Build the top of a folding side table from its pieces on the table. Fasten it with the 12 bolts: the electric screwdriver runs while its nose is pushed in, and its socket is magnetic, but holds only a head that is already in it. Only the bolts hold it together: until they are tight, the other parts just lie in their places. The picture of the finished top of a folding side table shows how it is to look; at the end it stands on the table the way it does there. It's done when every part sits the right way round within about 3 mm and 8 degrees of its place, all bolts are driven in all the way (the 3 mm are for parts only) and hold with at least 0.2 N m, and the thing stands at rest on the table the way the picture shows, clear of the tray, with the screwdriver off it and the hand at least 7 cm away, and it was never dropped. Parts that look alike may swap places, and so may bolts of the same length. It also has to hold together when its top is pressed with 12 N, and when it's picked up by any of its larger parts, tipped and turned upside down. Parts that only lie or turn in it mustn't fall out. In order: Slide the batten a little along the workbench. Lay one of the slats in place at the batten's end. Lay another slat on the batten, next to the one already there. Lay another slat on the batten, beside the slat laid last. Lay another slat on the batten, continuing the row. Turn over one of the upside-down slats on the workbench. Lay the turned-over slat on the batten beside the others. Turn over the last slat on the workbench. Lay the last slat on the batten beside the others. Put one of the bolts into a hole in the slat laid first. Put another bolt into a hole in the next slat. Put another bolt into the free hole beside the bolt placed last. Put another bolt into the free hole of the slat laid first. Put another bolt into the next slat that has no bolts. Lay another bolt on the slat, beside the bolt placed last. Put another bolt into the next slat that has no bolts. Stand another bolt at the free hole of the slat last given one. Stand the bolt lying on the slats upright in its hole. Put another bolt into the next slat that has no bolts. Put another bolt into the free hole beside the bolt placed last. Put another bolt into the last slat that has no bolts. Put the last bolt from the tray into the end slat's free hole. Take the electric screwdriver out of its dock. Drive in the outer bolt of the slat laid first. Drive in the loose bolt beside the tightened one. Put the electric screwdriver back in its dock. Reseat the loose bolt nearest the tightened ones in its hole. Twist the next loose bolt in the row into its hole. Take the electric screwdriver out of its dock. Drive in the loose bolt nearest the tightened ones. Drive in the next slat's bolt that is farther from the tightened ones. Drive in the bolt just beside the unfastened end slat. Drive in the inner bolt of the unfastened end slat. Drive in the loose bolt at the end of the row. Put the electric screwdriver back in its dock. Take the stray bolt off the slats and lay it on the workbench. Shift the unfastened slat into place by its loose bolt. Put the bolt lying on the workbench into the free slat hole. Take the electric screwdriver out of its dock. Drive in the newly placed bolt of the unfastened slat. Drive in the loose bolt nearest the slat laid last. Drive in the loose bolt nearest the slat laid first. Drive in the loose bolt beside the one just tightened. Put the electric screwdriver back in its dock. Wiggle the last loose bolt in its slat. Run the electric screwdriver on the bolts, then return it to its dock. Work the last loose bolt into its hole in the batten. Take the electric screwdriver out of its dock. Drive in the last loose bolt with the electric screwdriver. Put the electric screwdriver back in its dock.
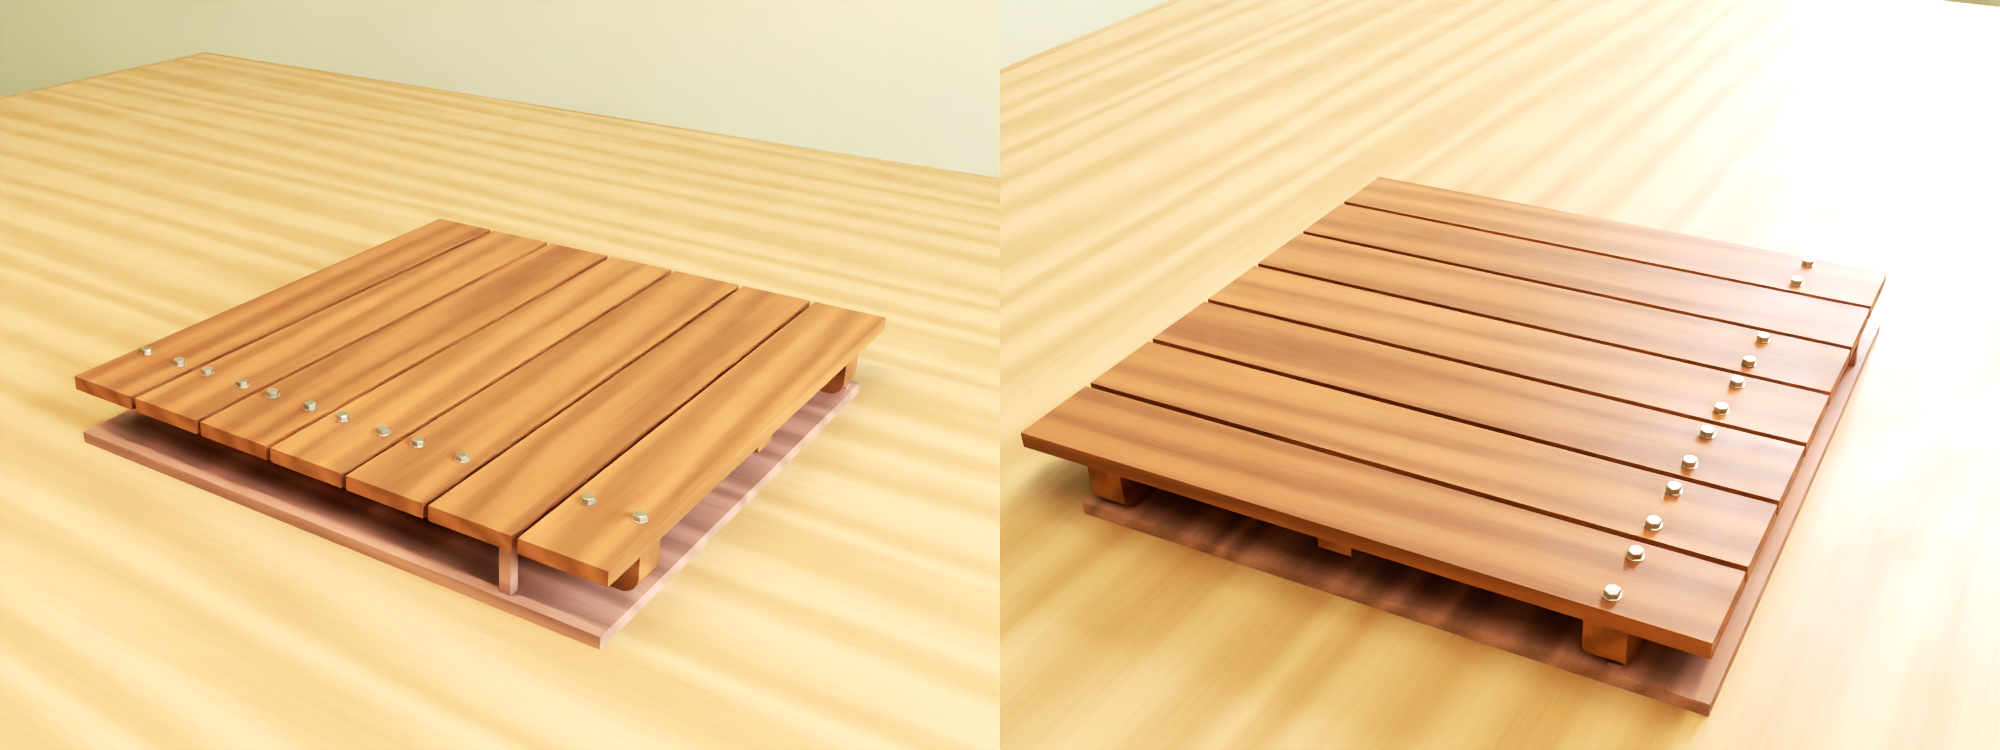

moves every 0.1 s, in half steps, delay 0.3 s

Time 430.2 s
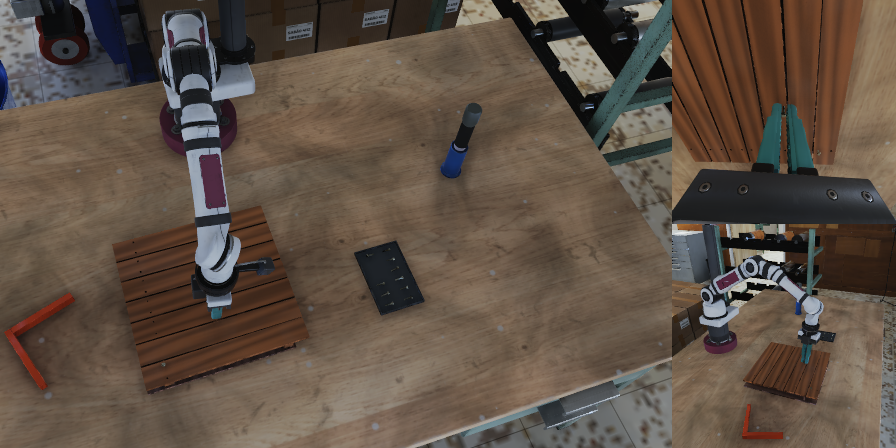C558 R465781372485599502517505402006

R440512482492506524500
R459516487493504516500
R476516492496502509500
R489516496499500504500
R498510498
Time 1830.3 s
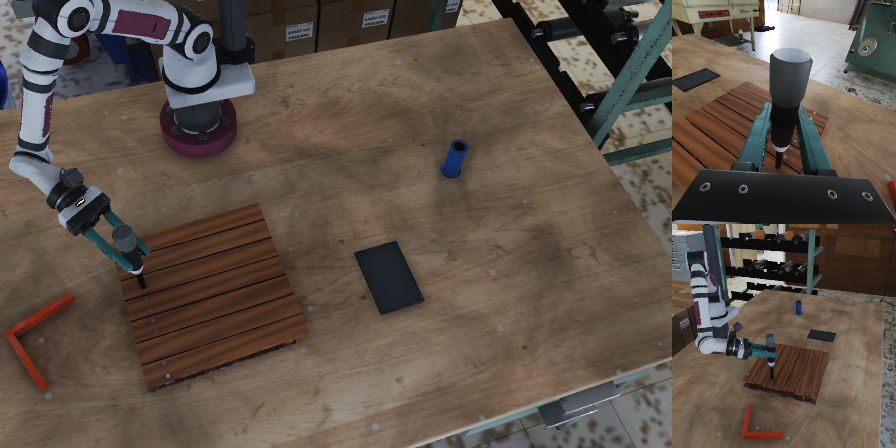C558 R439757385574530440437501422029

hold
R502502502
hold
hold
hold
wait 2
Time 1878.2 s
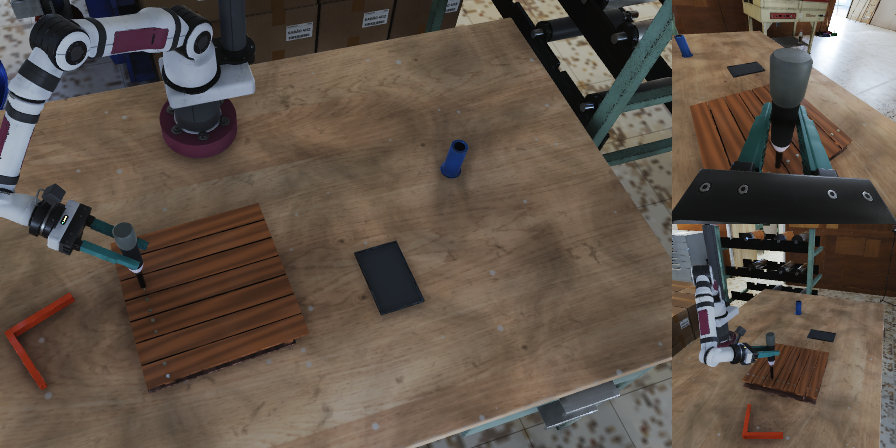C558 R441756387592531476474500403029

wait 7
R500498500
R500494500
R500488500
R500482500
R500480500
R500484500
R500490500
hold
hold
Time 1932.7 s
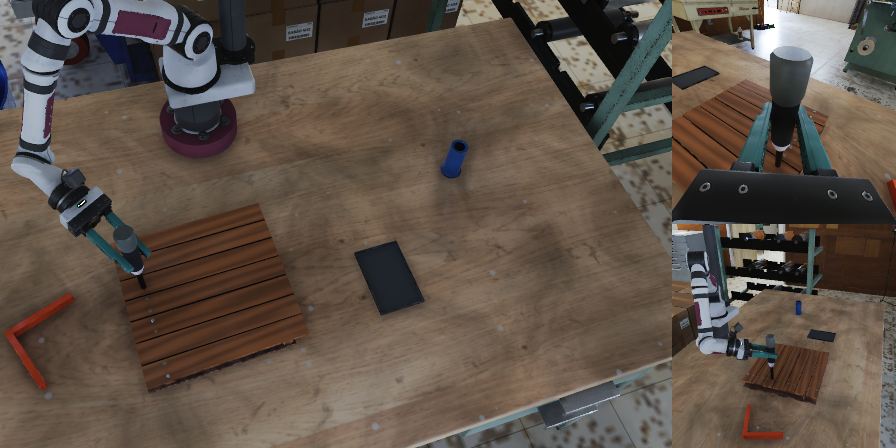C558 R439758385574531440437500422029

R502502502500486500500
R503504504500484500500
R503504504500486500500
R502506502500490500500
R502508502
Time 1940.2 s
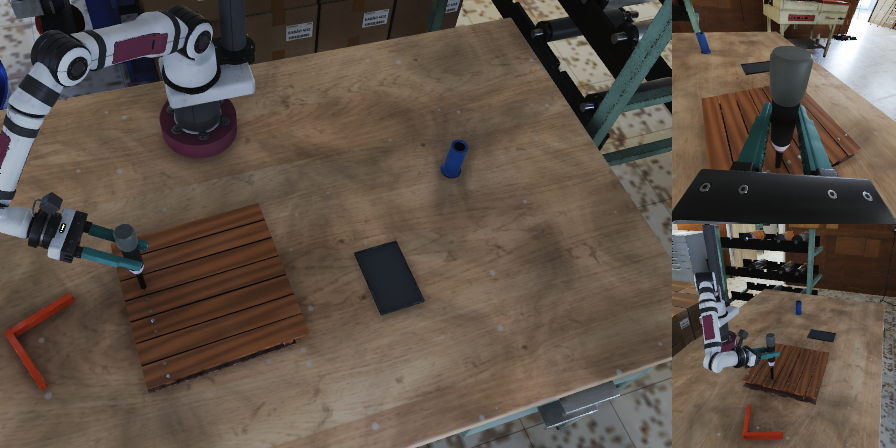C558 R441757388594531487487500401029

hold
hold
hold
hold
hold
hold
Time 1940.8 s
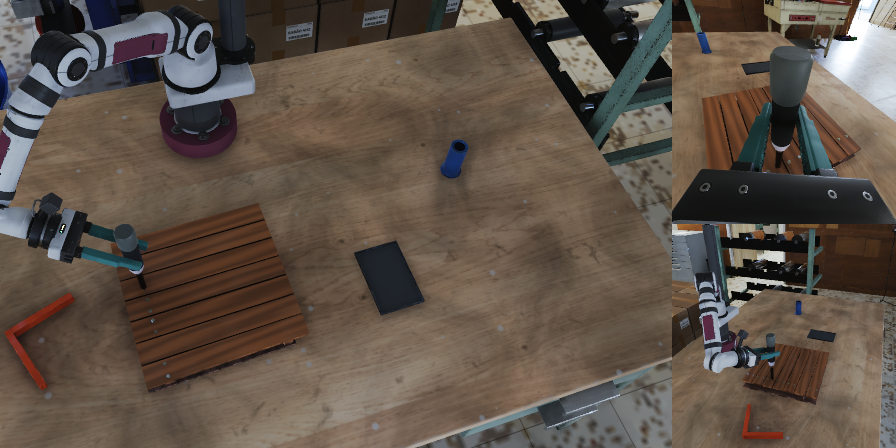C558 R441757388594531487487500401029

hold
hold
hold
hold
hold
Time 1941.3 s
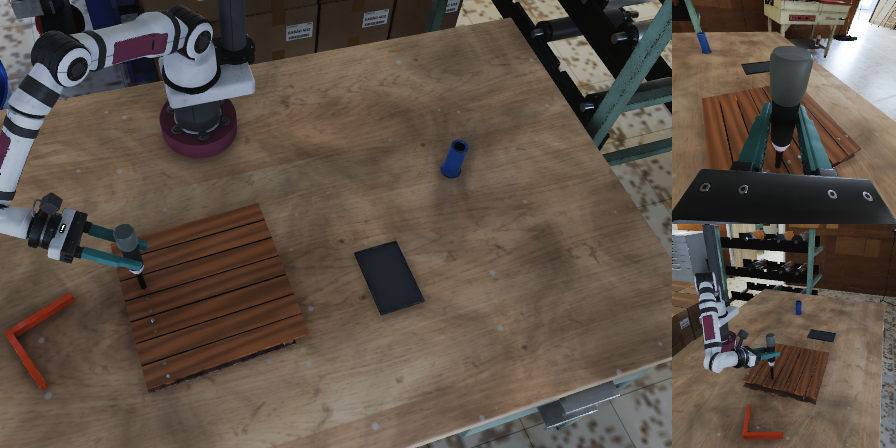C558 R441757388594531487487500401029

hold
hold
hold
hold
hold
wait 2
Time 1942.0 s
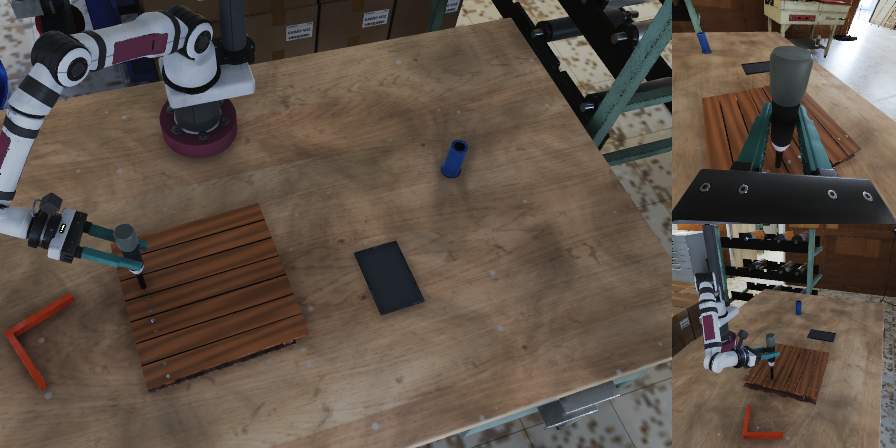C558 R441757388594531487487500401029

hold
hold
hold
hold
hold
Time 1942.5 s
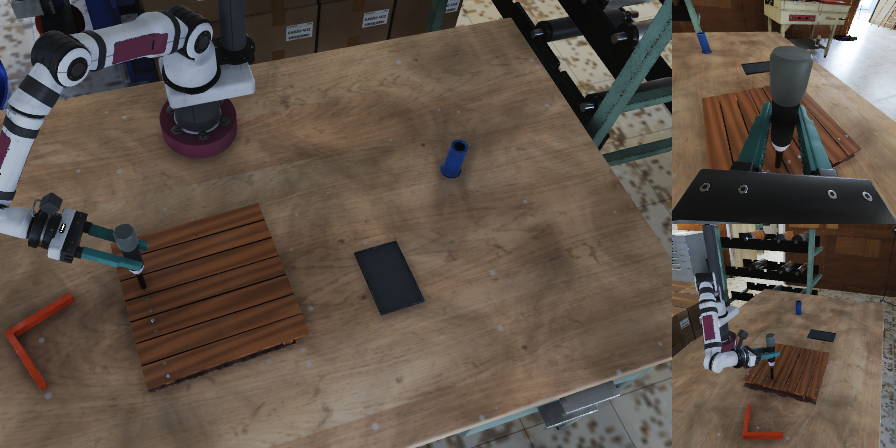C558 R441757388594531487487500401029

hold
hold
hold
hold
hold
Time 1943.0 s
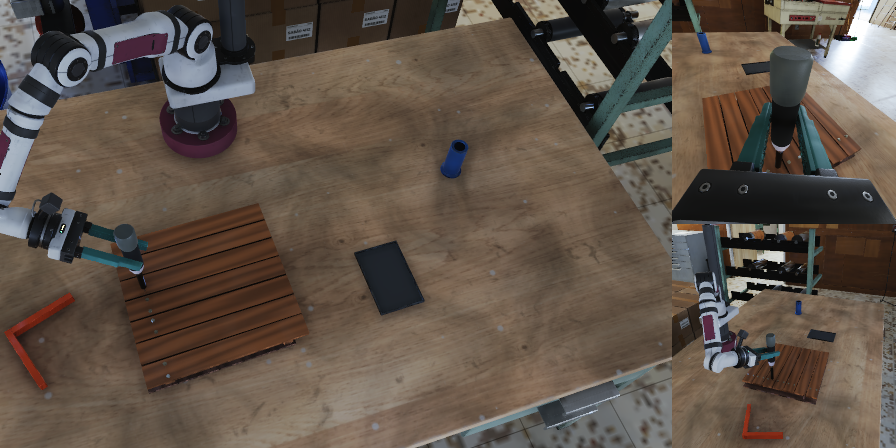C558 R441757388594531487487500401029

hold
hold
hold
hold
hold
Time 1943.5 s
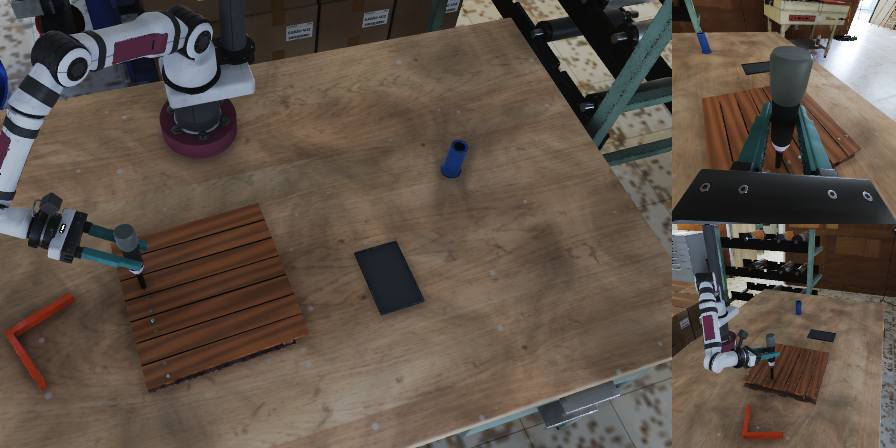C558 R441757388594531487487500401029

hold
hold
hold
hold
hold
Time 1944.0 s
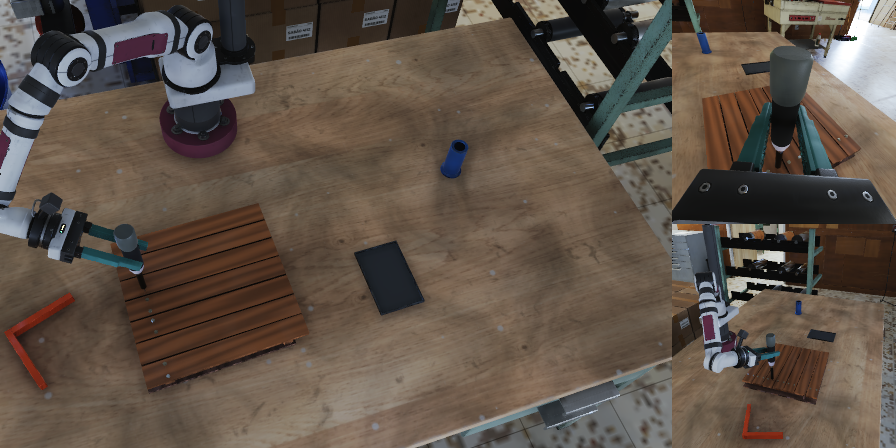C558 R441757388594531487487500401029

hold
hold
hold
hold
hold
hold
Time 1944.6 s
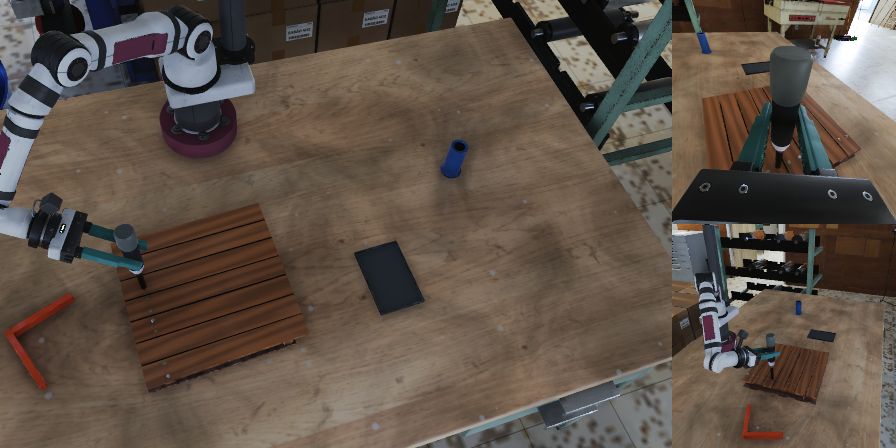C558 R441757388594531487487500401029

hold
hold
hold
hold
hold
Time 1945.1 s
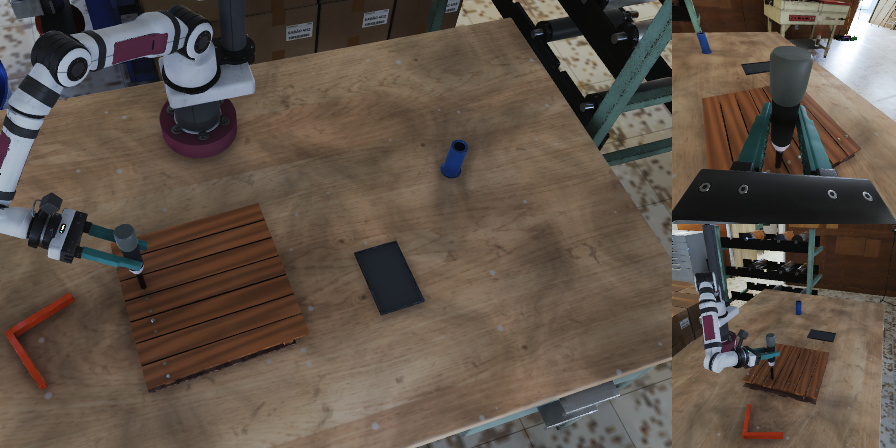C558 R441757388594531487487500401029

hold
hold
hold
hold
hold
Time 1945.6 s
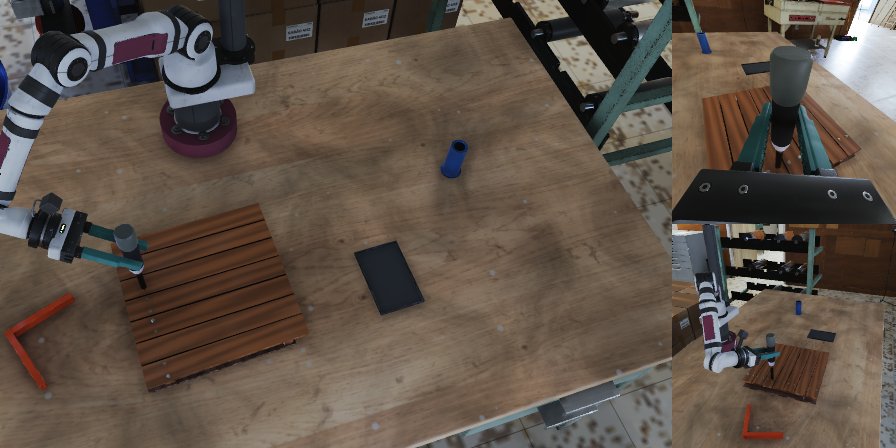C558 R441757388594531487487500401029

hold
hold
hold
hold
hold
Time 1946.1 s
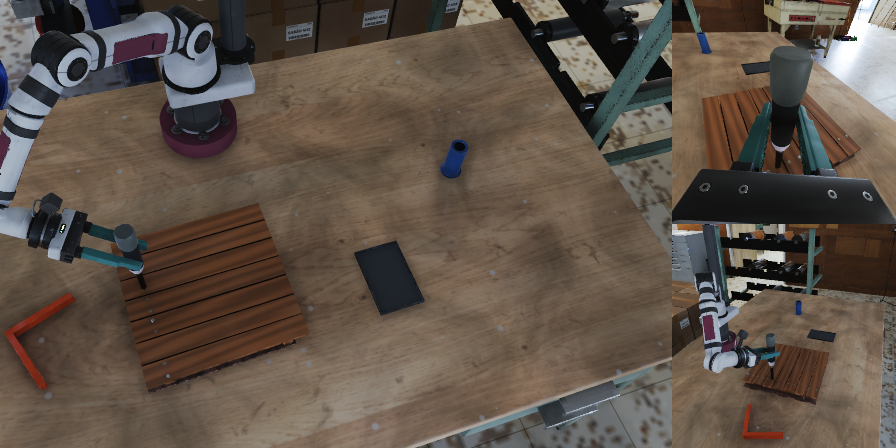C558 R441757388594531487487500401029

hold
R500500500
R498500500
R498500502
R500498502
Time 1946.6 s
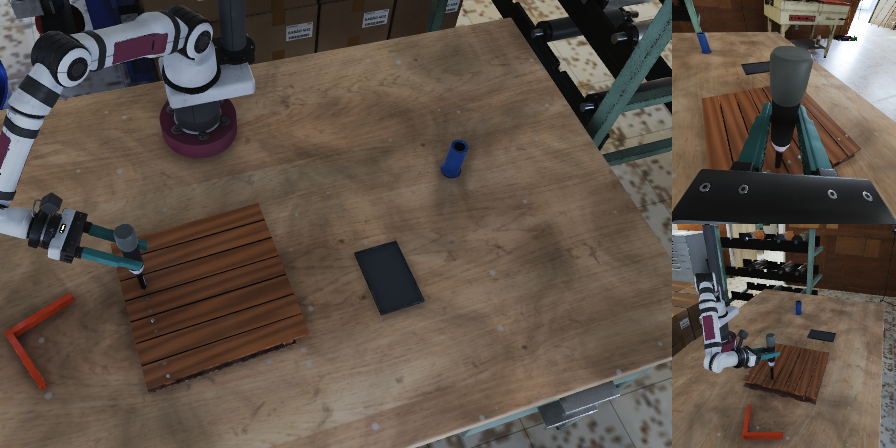C558 R441757388594531487487500401029

R500496500
R500494500
R498492500
hold
hold
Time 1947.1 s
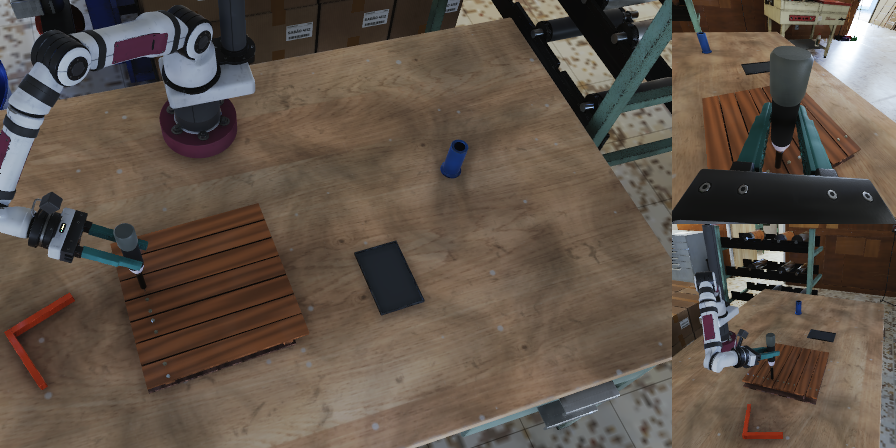C558 R441757388594531487487500401029

hold
hold
R500498500
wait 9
R500496500
R500492500
R500486500
R500478500
R500478500
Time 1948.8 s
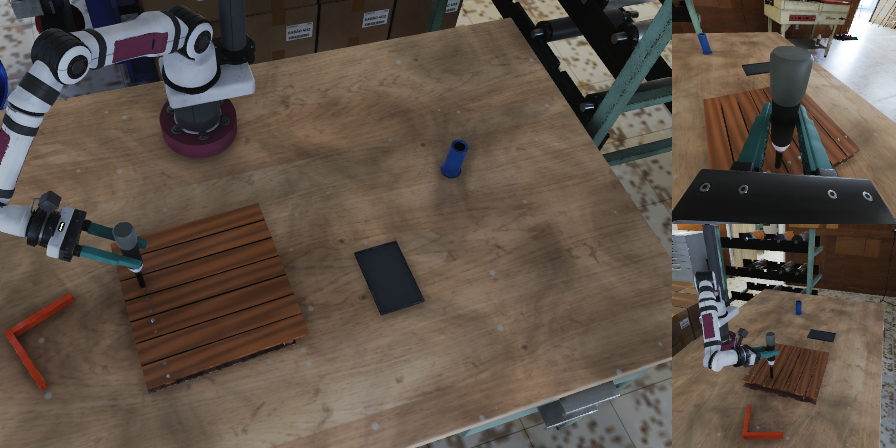C558 R441756388594531487487500401029

R500482500
R500488500
hold
hold
hold
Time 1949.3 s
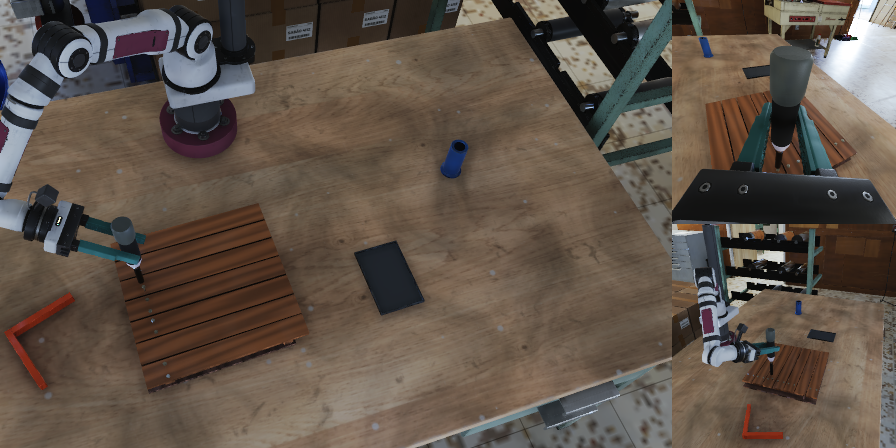C558 R441751388594531488487500401029

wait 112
R500500498500504500500
R500502498500508500500
R500508498500516500500
R499512496500524500500
R497514494500526500500
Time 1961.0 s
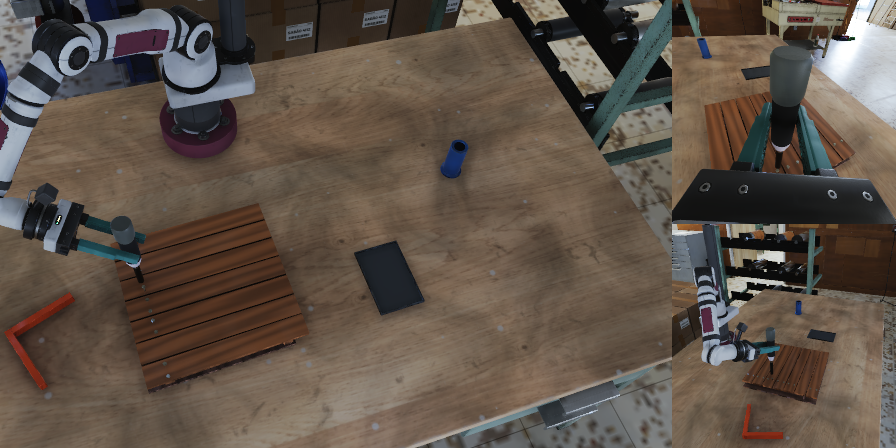C558 R441751388594531485484500401029

R497514494500526500500
R497510496500524500500
R498506498500518500500
R500504500
R500500500500502500500
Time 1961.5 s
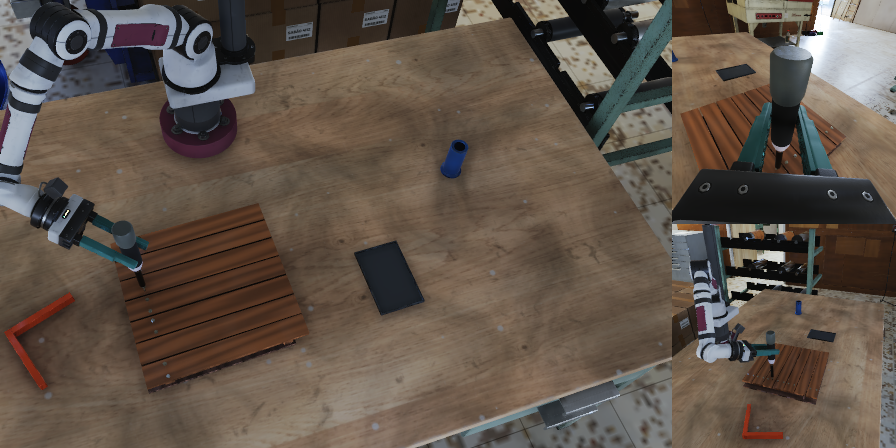C558 R440755386588531463461500408029

hold
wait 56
R500500500
R500502500
R500504500
R500504500
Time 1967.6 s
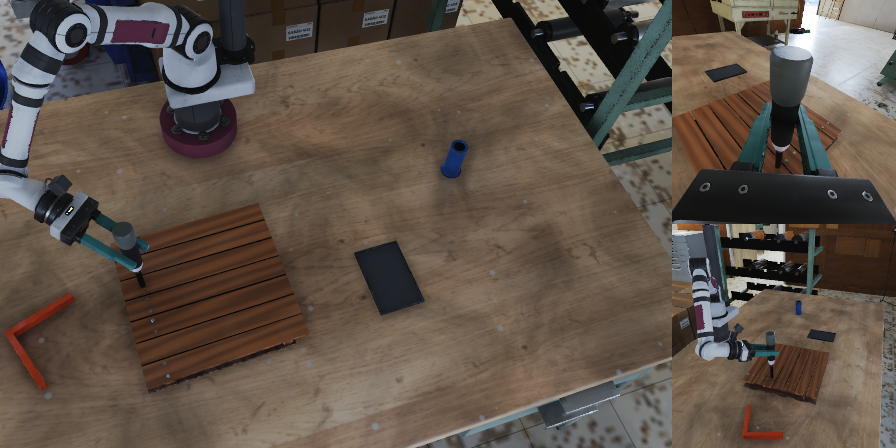C558 R440755386586531460458500409029

R500504500
R500504500
hold
R498504500
R498506500
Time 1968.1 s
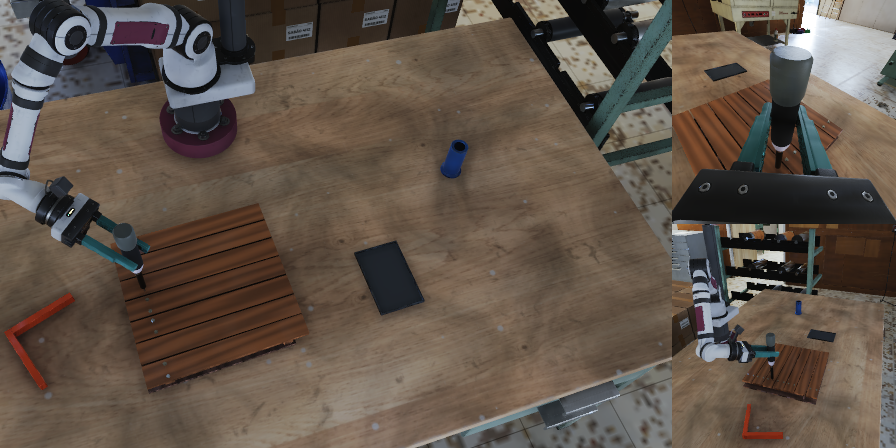C558 R440757386586530460458500409029

R500506500
R500506500
R500508500
R500510500
R500508500
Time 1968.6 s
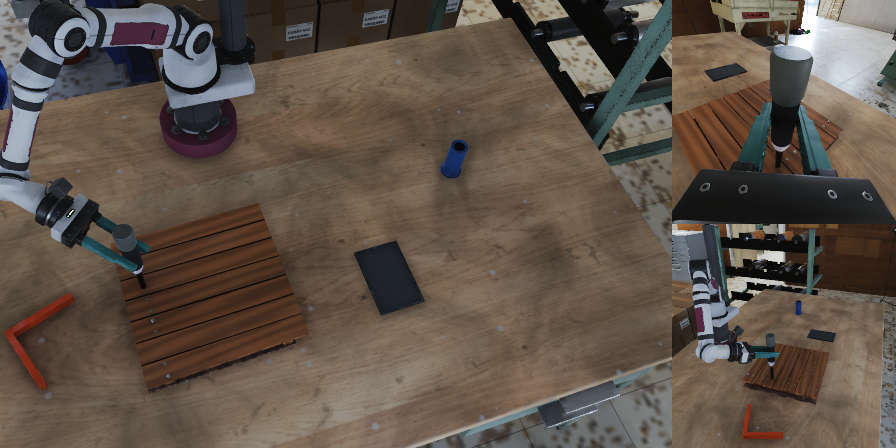C558 R440757386586530460458500409029

R500508500
R500508500
hold
hold
hold
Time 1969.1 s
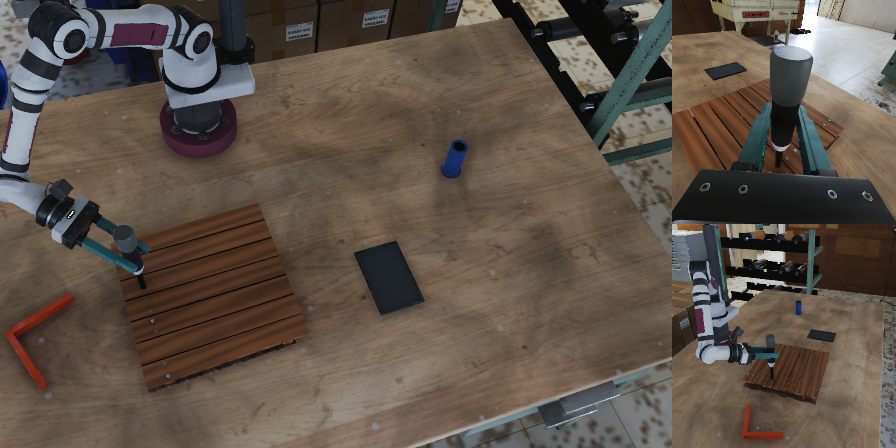C558 R440758386586530460458500409029

hold
hold
hold
hold
hold
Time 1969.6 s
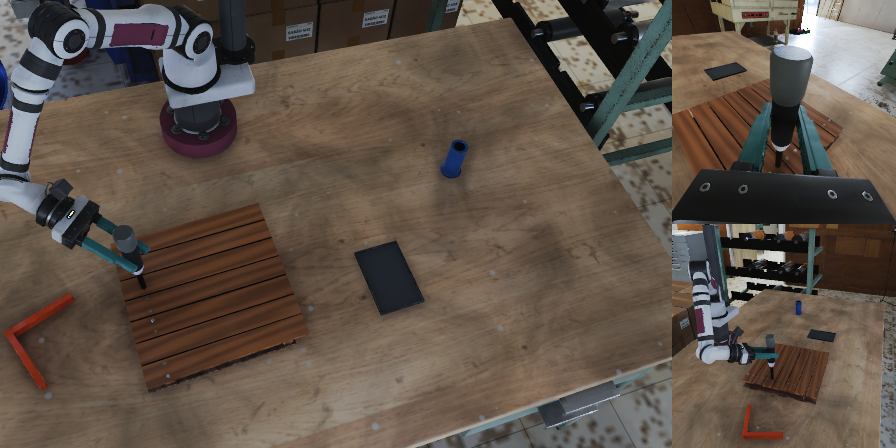C558 R440758386586530460458500409029

R499506504496500501500
R497506509491500497500
R496506513489500498500
R496506513487500498500
R496506513487498498500
R494506513487498496500
R496506511487500496500
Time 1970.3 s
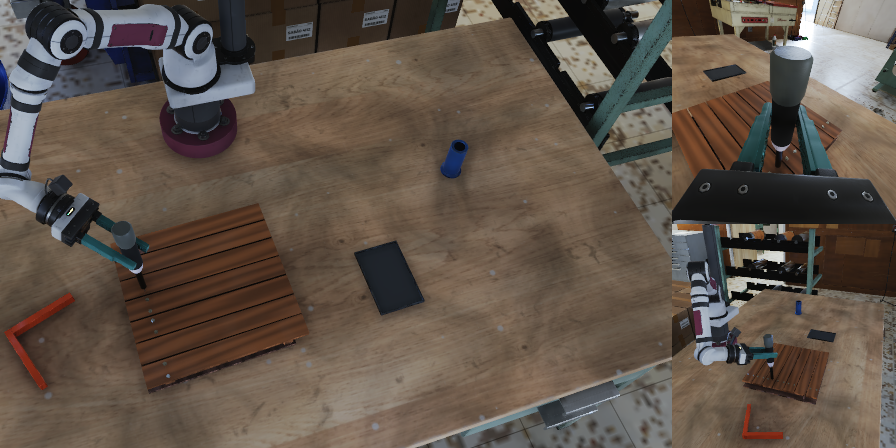C558 R439758388587525457457495410029

R498506511490500500500
R500508502498498502500
R503506491509498504500
R507508484516500507500
R509508482516502509500
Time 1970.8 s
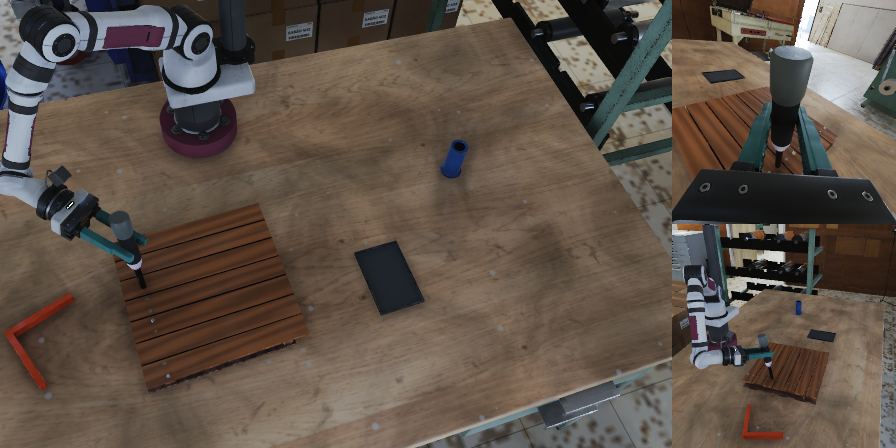C558 R438758391588517455457488411029

R507508482516500509500
R507508482518500507500
R507510484516502507500
R506510487513502506500
R503508493
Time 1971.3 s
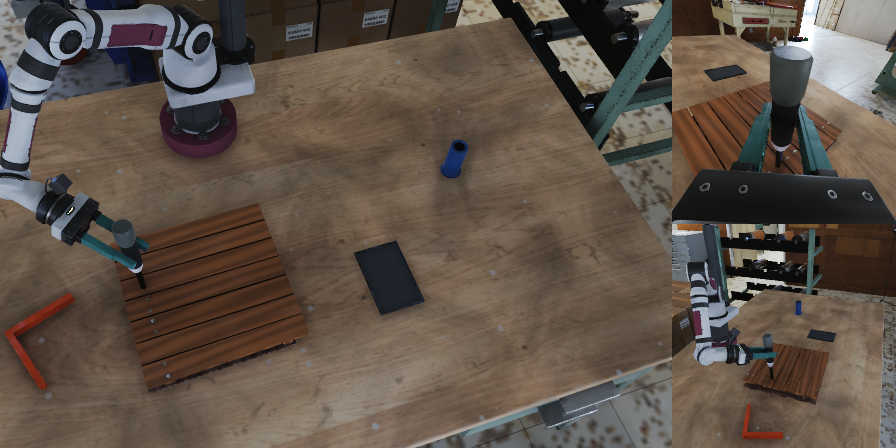C558 R440758387587529460458499409029

R499506504496500501500
R498506511487500498500
R496506513487500496500
R496506513487500496500
R496506513487498496500
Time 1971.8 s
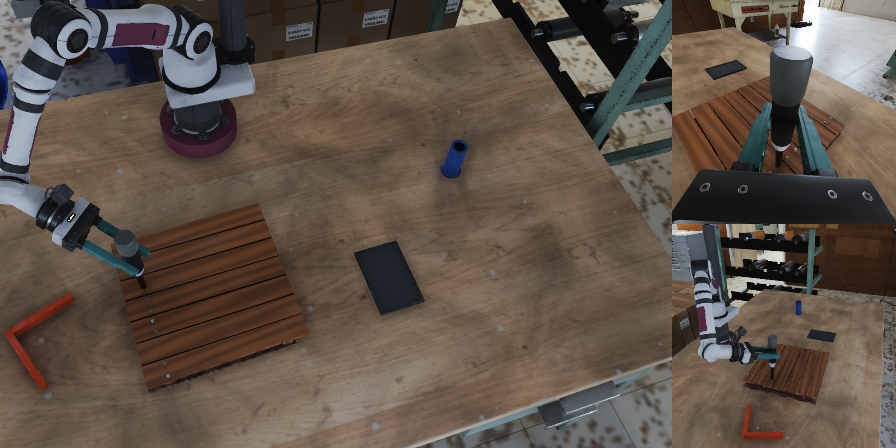C558 R440758386586532460457502410029

R496506509491498496500
R492506501499498492500
R489506496504498489500
R487506496504500487500
R494506499501500496500
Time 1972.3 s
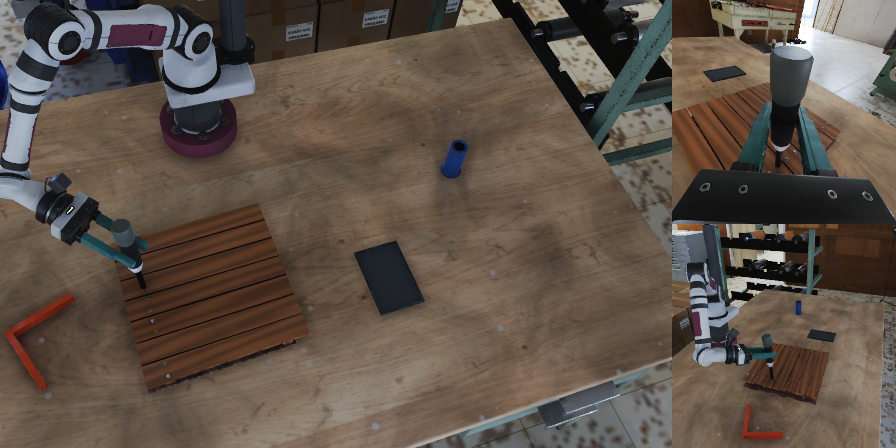C558 R439758388588523457457495410029

R506506501499500506500
R513508504496500513500
R513508506495500515500
R515508505495500515500
R513508506495500515500
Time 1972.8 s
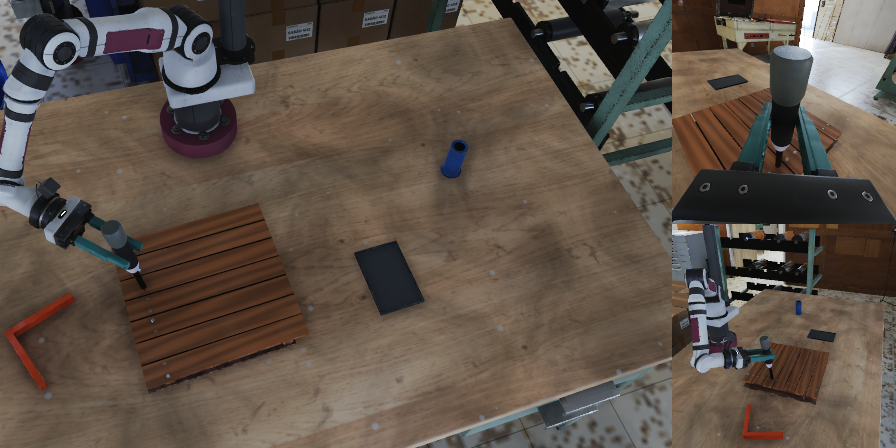C558 R438758388589520458458499409029

R513508506494500513500
R513510506495500515500
R508508501499500508500
R497506494506498499500
R492504491509498492500
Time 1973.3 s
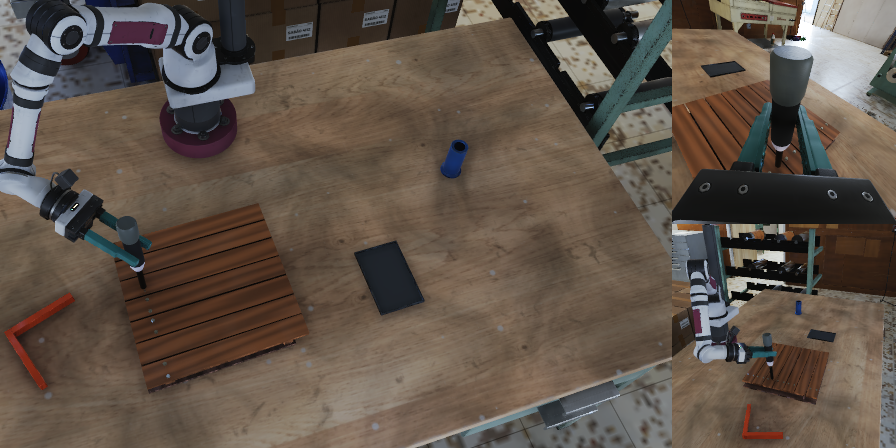C558 R441758389585529456457488410029

R490504488511500492500
R494506487511502494500
R500506490510502500500
R503504493
R502502498502500502500
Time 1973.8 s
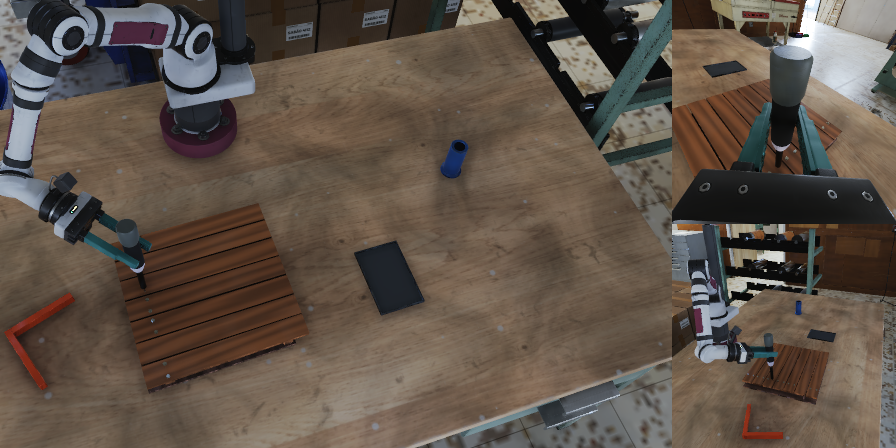C558 R440758387587528459458497409029

R502500500
R502498500
R500500500500496500500
R500502502500490500500
R502502502500490502500
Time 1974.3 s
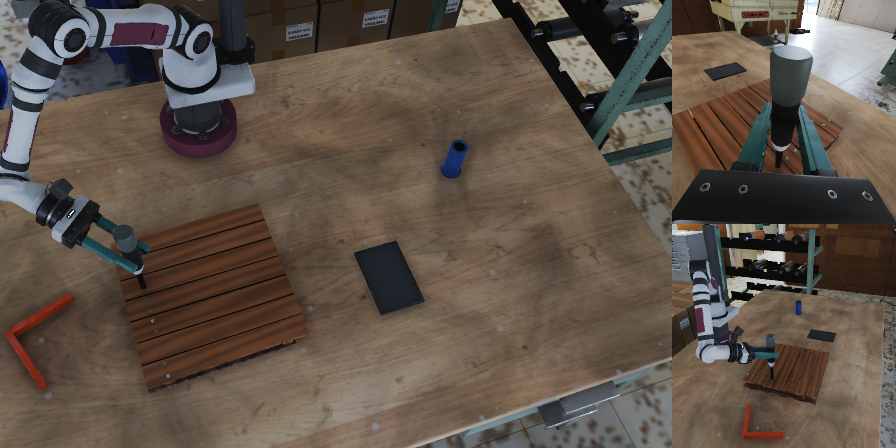C558 R440757386586531460457500409029

hold
hold
hold
hold
hold
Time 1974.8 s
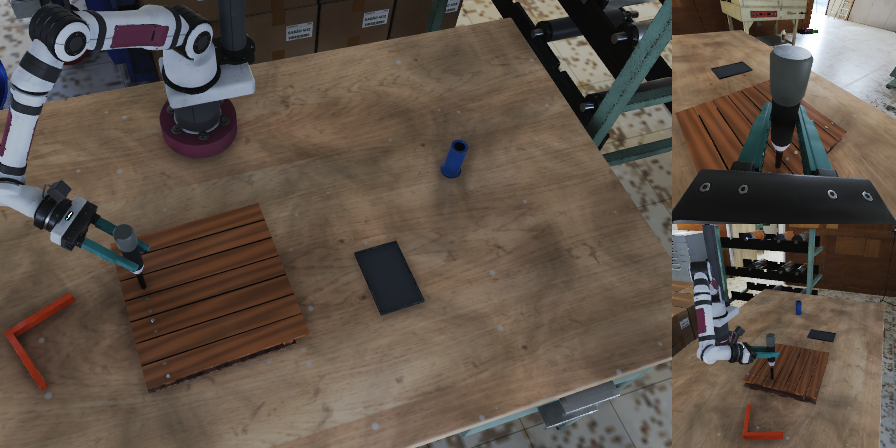C558 R440757386588531464463500407029

R500502500500500500500
hold
hold
hold
hold
hold
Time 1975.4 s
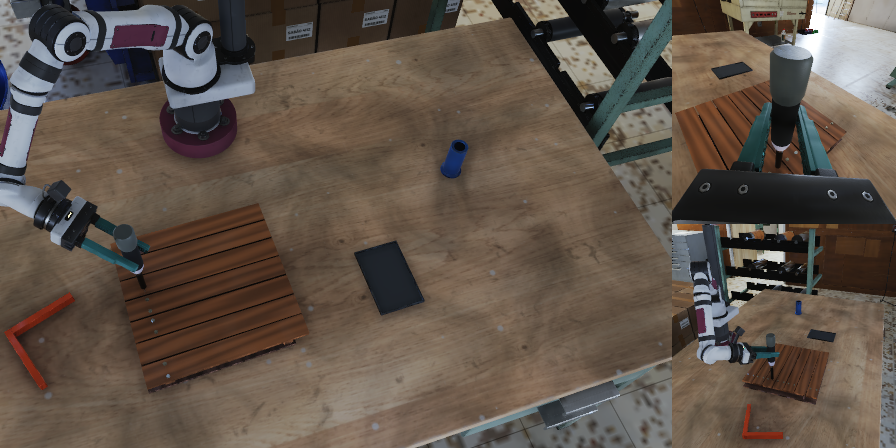C558 R440757386588531464463500407029

hold
hold
hold
hold
hold
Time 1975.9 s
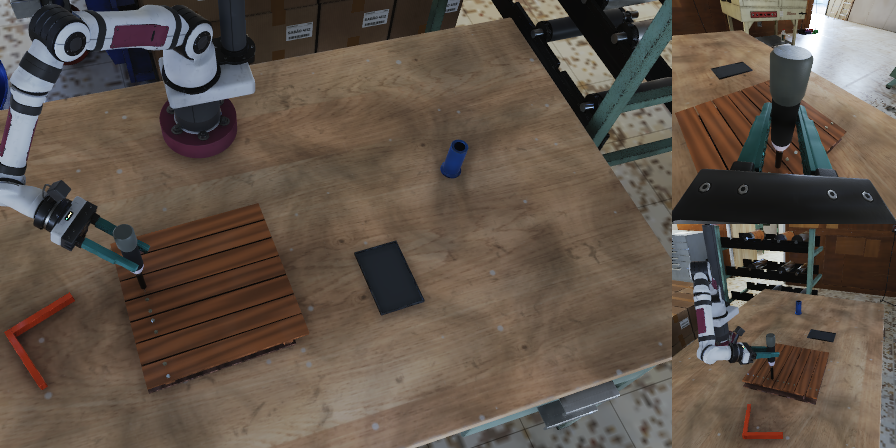C558 R440757386588531464463500407029

hold
hold
hold
hold
hold
hold
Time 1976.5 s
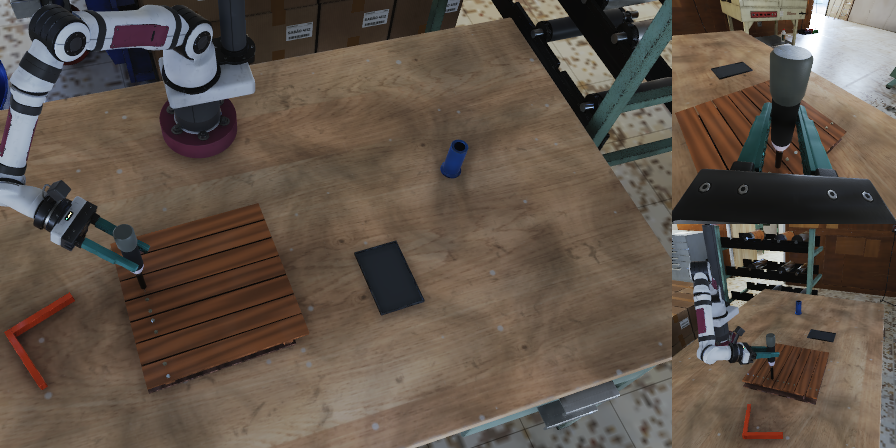C558 R440757386588531464462500407029

hold
R500502502
hold
hold
R500502500
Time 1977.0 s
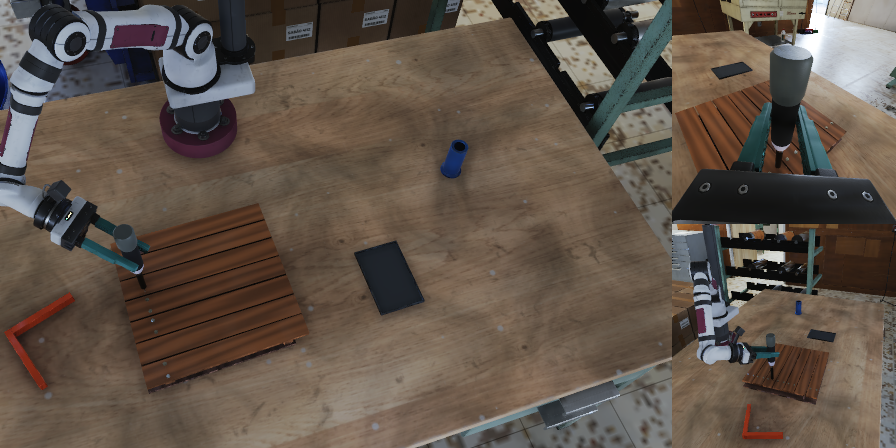C558 R440757387588531464462500407029

hold
hold
hold
hold
hold
hold
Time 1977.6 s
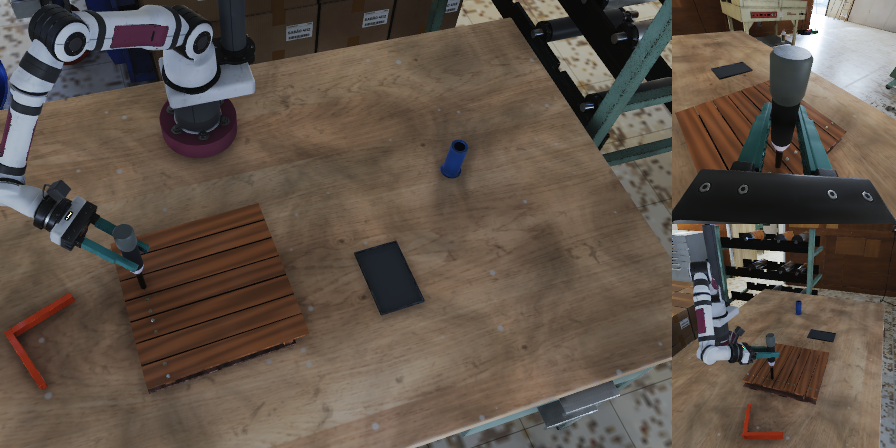C558 R440757386588531464462500407029

hold
hold
hold
hold
hold
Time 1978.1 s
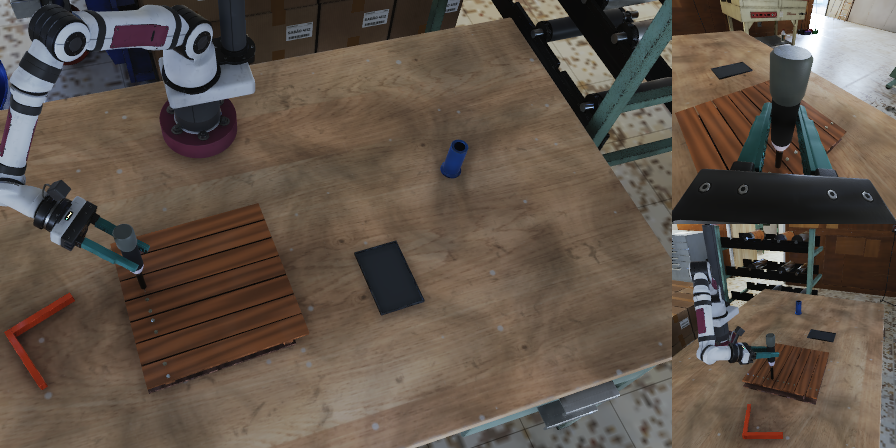C558 R440757386588531464462500407029

hold
hold
hold
hold
hold
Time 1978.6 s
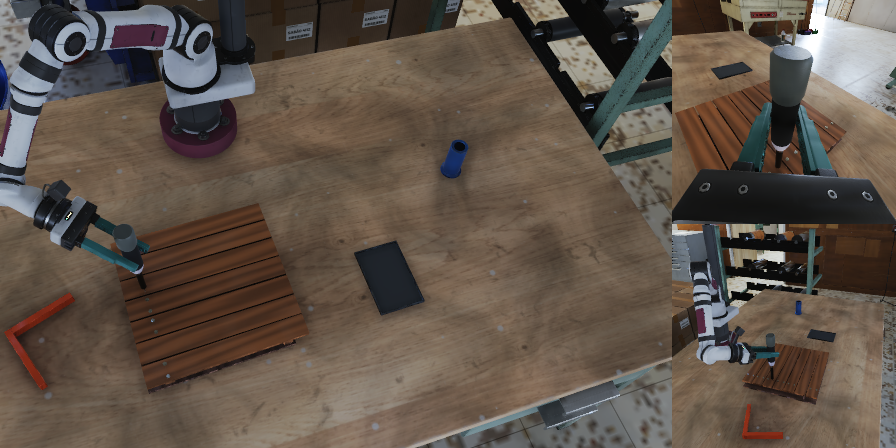C558 R440757386588531464462500407029

hold
hold
hold
hold
hold
hold
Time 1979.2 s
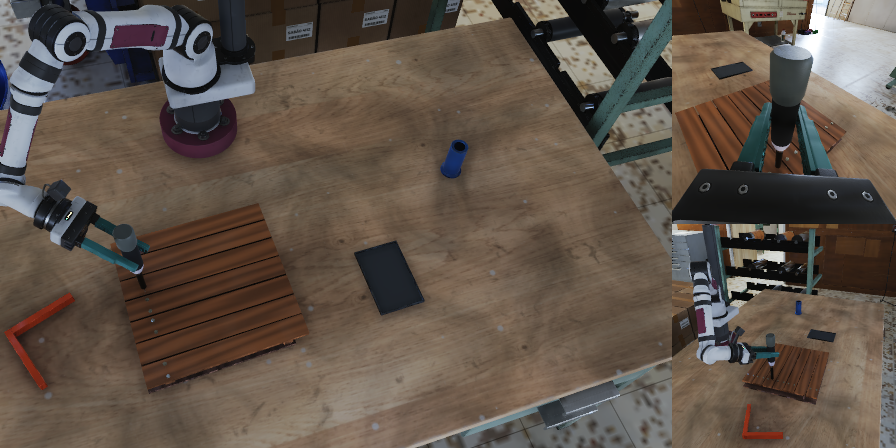C558 R440757386588531464462500407029

hold
hold
hold
hold
hold
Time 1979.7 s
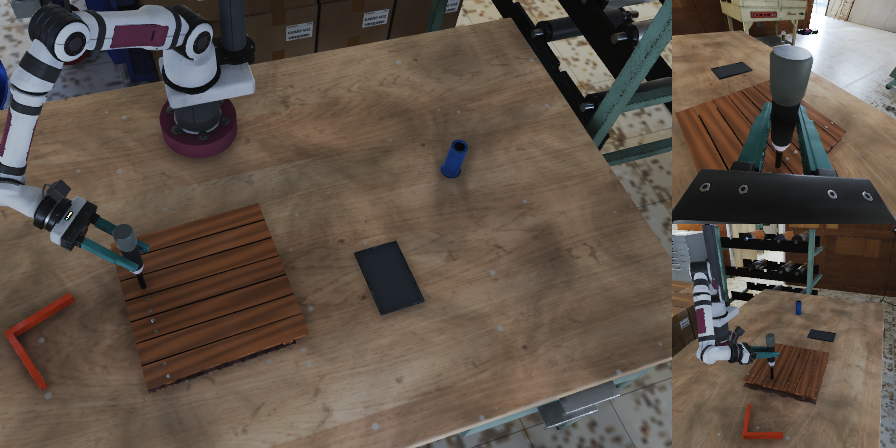C558 R440757386588531464462500407029

hold
hold
hold
hold
hold
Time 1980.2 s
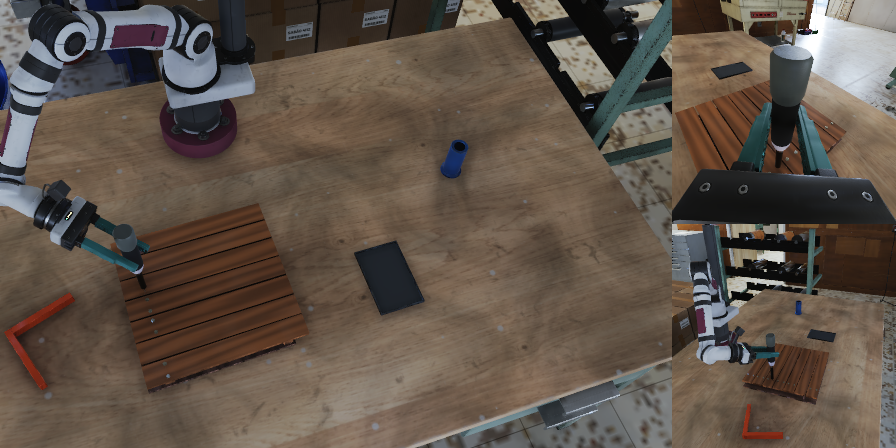C558 R440757386588531464463500407029

hold
hold
hold
hold
hold
